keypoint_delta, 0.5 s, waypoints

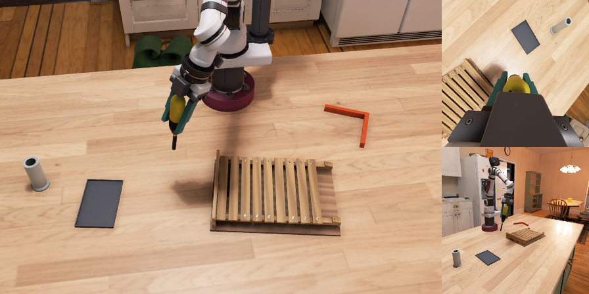R -109 763 778, -38 92 -10, -70 -21 68, 34. Camera 995, 0 74 68, 100 0 0

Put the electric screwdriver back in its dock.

R299478506497493500543512454
